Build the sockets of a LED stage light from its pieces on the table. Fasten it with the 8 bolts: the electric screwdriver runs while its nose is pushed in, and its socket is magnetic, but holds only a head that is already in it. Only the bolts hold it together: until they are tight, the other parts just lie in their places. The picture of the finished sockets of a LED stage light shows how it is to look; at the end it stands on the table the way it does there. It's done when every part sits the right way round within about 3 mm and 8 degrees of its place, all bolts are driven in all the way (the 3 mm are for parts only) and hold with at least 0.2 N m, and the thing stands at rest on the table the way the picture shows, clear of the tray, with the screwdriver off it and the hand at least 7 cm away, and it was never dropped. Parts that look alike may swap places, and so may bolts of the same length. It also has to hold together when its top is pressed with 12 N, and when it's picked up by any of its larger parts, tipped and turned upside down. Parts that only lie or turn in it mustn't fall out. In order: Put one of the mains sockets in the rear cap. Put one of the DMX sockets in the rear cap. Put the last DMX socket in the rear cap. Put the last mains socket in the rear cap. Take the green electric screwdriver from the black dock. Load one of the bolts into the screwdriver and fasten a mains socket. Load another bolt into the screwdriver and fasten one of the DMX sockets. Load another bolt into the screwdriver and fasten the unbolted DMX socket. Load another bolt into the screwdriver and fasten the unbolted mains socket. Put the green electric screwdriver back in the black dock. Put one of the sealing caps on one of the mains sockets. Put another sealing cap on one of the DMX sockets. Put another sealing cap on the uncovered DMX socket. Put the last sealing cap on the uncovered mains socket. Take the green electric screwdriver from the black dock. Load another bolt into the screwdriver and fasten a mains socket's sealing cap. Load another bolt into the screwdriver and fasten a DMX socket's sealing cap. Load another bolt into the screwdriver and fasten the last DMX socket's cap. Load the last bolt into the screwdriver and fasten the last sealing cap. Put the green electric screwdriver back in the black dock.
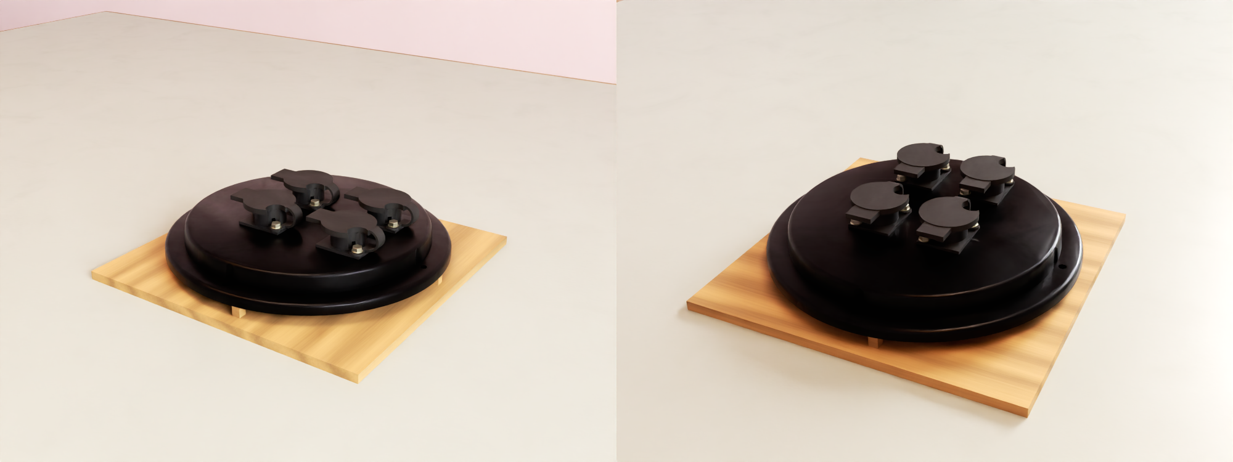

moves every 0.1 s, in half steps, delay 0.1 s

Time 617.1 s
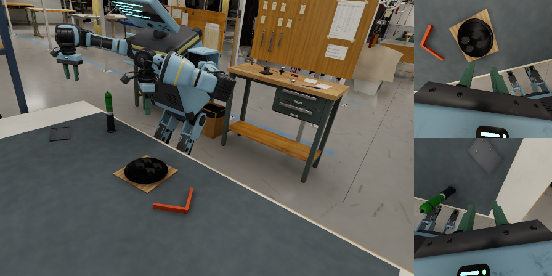C528 R332608587500600500401500513037e315566661 L446607499500600500462500593037e520573501

L488502513
L477502525
L468500535e473482494
L457498550
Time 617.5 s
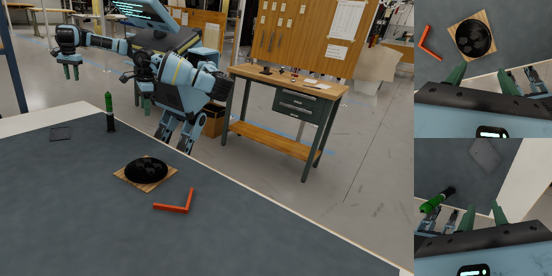C528 R332608587500600500401500513037e315566661 L442607503500600500462500593070e515572500

L449496565
L444498570e436488493
L442500572
L442500572
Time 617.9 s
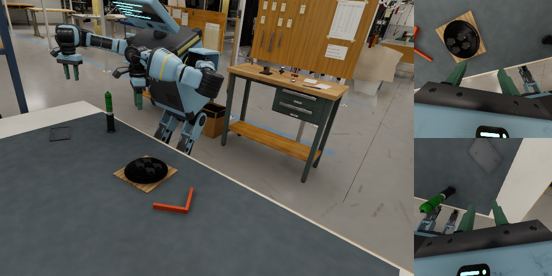C528 R332607587500600500401500513037e315566661 L431607517501600500462501593070e501569498

L441500573
L440500575
L440500575e414486514
L441498573
